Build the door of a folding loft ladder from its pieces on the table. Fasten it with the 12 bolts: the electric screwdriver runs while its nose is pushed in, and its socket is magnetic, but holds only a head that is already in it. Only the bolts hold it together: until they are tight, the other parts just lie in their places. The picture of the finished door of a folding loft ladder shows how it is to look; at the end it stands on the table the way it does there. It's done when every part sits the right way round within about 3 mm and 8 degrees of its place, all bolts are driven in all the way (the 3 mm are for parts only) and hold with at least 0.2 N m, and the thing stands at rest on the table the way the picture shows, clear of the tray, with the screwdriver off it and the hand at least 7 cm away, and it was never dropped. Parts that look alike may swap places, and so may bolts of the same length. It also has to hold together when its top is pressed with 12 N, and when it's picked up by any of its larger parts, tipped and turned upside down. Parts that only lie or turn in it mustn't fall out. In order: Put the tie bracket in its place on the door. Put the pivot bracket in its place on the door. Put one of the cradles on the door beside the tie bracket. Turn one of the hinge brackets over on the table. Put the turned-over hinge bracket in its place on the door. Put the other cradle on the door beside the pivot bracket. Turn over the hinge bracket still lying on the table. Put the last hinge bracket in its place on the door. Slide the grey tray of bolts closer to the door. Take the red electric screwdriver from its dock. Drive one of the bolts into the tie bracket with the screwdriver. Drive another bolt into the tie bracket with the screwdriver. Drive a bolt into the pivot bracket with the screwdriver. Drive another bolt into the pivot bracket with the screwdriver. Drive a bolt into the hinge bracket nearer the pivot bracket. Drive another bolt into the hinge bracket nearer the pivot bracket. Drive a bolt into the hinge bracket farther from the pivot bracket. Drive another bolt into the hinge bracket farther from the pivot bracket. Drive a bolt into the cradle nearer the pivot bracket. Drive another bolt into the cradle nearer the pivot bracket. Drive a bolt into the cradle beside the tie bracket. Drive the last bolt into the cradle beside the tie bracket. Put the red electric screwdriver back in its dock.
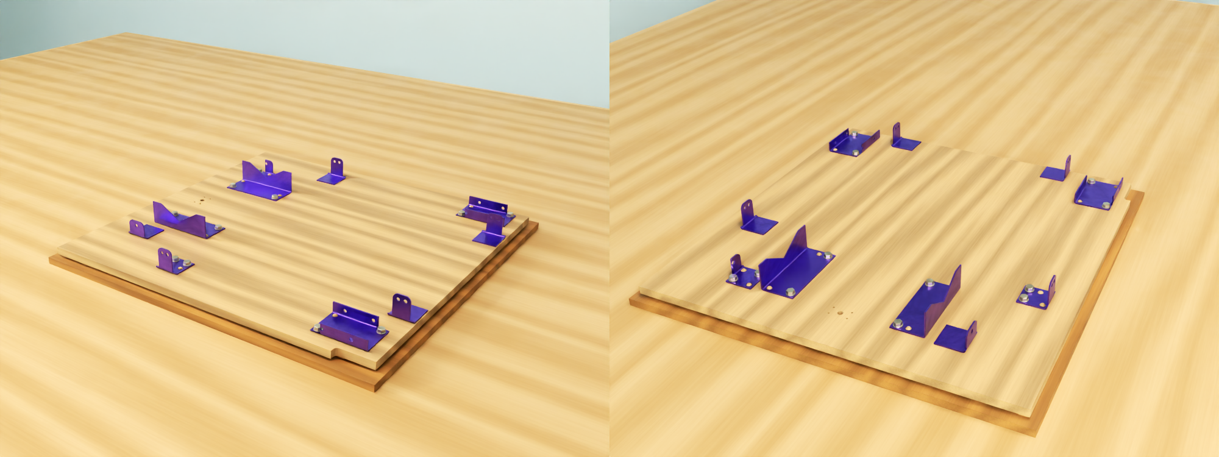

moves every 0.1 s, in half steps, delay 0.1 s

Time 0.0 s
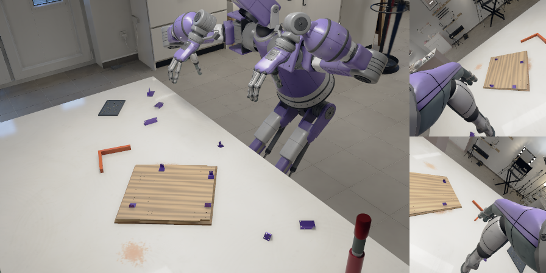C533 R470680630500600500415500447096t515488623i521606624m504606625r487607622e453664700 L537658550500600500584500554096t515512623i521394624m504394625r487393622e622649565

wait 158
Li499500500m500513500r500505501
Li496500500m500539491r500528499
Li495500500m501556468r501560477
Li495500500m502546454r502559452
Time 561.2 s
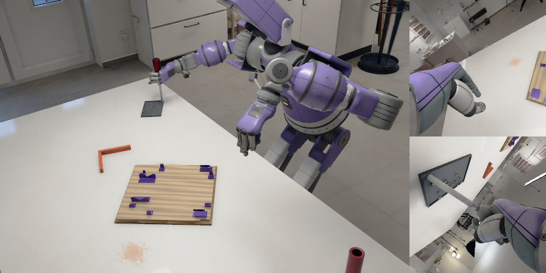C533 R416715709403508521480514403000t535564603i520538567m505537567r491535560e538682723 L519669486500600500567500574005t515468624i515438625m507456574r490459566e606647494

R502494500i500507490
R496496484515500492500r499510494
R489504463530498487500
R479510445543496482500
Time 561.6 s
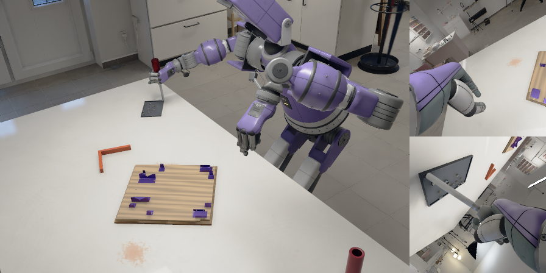C533 R416715707403510522481521404000t535564603i520538567m505537567r490535560e537680724 L519669486500600500567500574005t515468624i515438625m507456574r490459566e606647494

R475518436552496478500
R478522439548498479500
R482520451539500483500
R486516466528500487500
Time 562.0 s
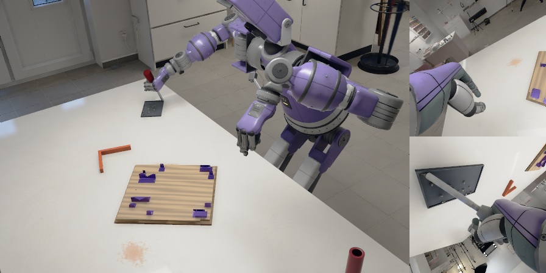C533 R411718695404515524487555417000t535564603i520538567m505537567r490535561e522663726 L519669486500600500567500574005t515468624i515438625m507456574r490459566e606647494

R491514479520500489500
R494514485516500490500i501507491r500510493
R494514485517500492500
R493514487515500492500
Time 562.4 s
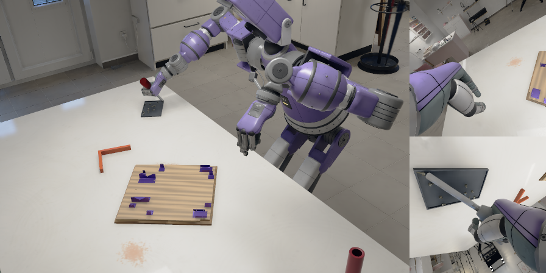C533 R409722690405517527492568427000t535564603i520538567m505537567r491535560e510654724 L519669486500600500567500574005t515468624i515438625m507456574r490459566e606647494

R495514489514500491500
R495514489514502491500
R494514485515502492500
R492514485517500492500
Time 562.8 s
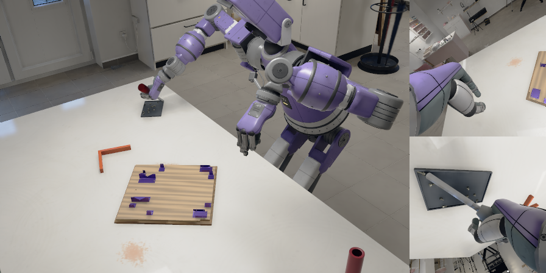C533 R408725687406519529495576435000t535564603i520538567m505537566r491535560e503651721 L519669486500600500567500574005t515468624i515438625m507456574r490459566e606647494

R492514485517500492500
R495514487515500492500m501508494
R495514487514500491500
R495512487514502491500
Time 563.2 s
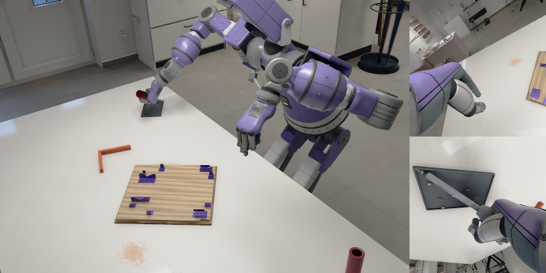C533 R407728684407520531499583444000t535564603i520538567m506537566r491535560e497652719 L519669486500600500567500574005t515468624i515438625m507456574r490459566e606647494

R498510490511502493500m500508494r499509493
R499508494507500496500
R499502496
hold
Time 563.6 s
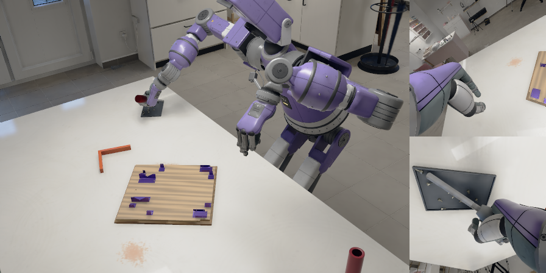C533 R406730683408521533502587451000t535564603i520538567m506537566r491535560e493654717 L519669486500600500567500574005t515468624i515438625m507456574r490459566e606647494

R502498500498500499500m499508494r498510494
hold
hold
hold
hold
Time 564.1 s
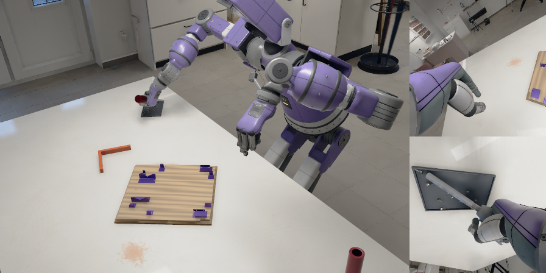C533 R406730683408521533502587451000t535564603i520538567m505537566r490535560e492654717 L519669486500600500567500574005t515468624i515438625m507456574r490459566e606647494

hold
Rr500509493
hold
hold
hold
Ri500507492
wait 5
Ri501507492
hold
Rm501508494
hold
hold
Rm500508494
hold
hold
hold
Rm499508494
hold
Rr499509493
hold
hold
hold
hold
R500502500500500500500
R500506502502500500500i501507491m500508494
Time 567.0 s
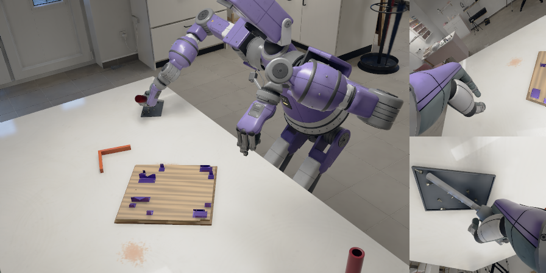C533 R406730683408521533502587451000t535564603i520538567m505537566r490535560e493654717 L519669486500600500567500574005t515468624i515438625m507456574r490459566e606647494

R501510504
R501512506
R503510505
R505508503
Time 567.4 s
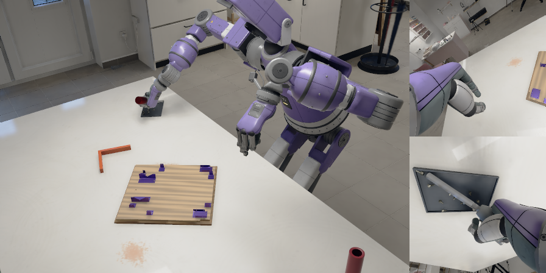C533 R406732683408520533502587452000t535564603i520538567m505537566r490535560e492655716 L519669486500600500567500574005t515468624i515438625m507456574r490459566e606647494

R504506501
R506506501
R507506503500500498500
hold
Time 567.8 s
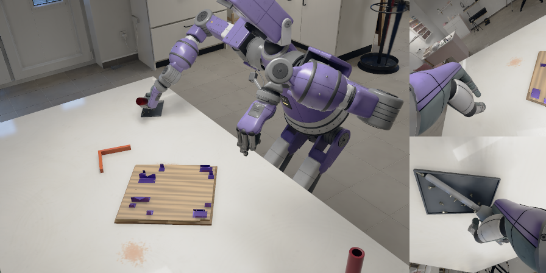C533 R406733684408520533502588452000t535564603i520538567m505537566r490535560e492655716 L519669486500600500567500574005t515468624i515438625m507456574r490459566e606647494

R505504505
R505502505
R506500507499504504500i500507492
R506498507500508510500
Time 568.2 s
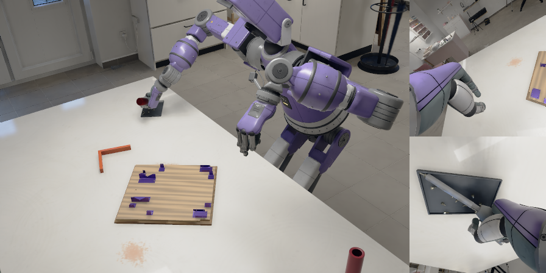C533 R406734684408520532503588453000t535564603i520538567m505537566r490535560e492655716 L519669486500600500567500574005t515468624i515438625m507456574r490459566e606647494

R506496507505514519500
R508492506509518529500
R510488508512522536500
R510488508511524537500
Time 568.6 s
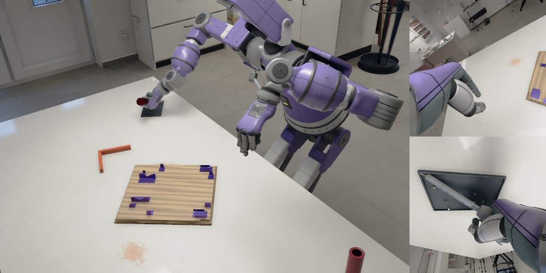C533 R407731686409503541485590459000t535564603i520538567m505537566r490535560e490657716 L519669486500600500567500574005t515468624i515438625m507456574r490459566e606647494

R512488506511524539500m501508494
R513488505513524538500
R515490505513524538500i501507492
R515490505513524540500
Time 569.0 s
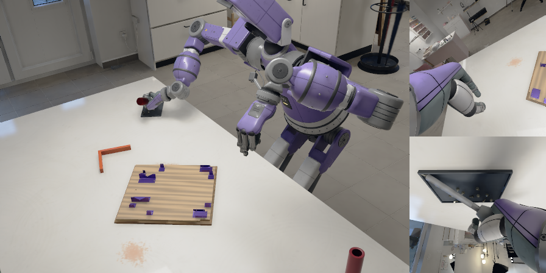C533 R409727687420475554455585473000t535564603i520538567m506537566r490535560e485664712 L519669486500600500567500574005t515468624i515438625m507456574r490459566e606647494

R517492504511522539500
R517492502511522539500
R513494501509518531500
R508498500504512518500m500508494
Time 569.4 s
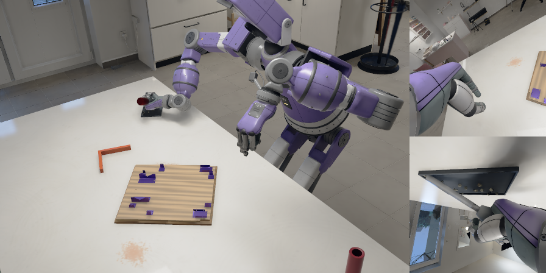C533 R413723688438450561432572489000t535564603i520538567m506537566r490535560e479673706 L519669486500600500567500574005t515468624i515438625m507456574r490459566e606647494

R503502497499504504500i501507491r499510494
R501506494492496492500
R496512493485486473500
R494518491479476455500m499508494
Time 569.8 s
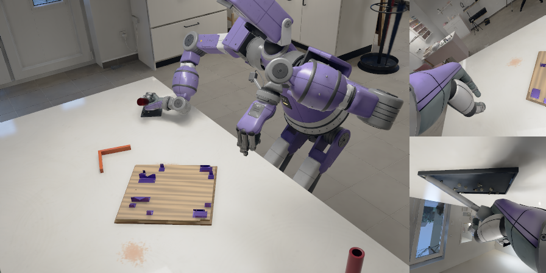C533 R413723688438450561432572489000t535564603i520538567m506537567r490535560e478675704 L519669486500600500567500574005t515468624i515438625m507456574r490459566e606647494

R492524492473470445500
R492526494471468439500
R494526493472468441500
R495526495471468439500
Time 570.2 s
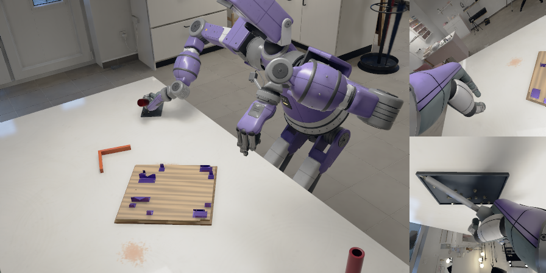C533 R409729686413487548469589467000t535564603i520538567m505537567r490535560e485663712 L519669486500600500567500574005t515468624i515438625m507456574r490459566e606647494

R495520497474476451500
R498510499480484468500
R500504500m501508494
R502502501
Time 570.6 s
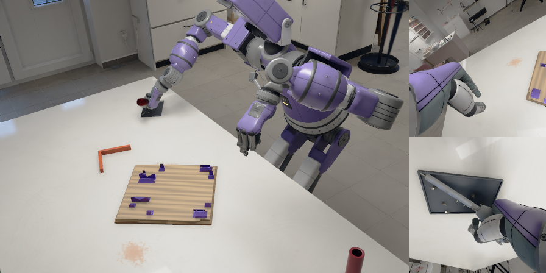C533 R407733684407519533501589454000t535564603i520538567m505537567r490535560e491655716 L519669486500600500567500574005t515468624i515438625m507456574r490459566e606647494

R503500505499506504500
R506496509504512516500
R508492508506518525500
R508490506510520533500r500509493
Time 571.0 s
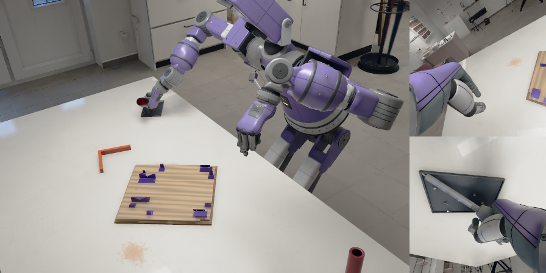C533 R407732686408511537493590456000t535564603i520538567m506538567r490535561e491656716 L519669486500600500567500574005t515468624i515438625m507456574r490459566e606647494

R508490506511522537500
R512490506511522539500
R513488505511524539500
R515488505511524539500
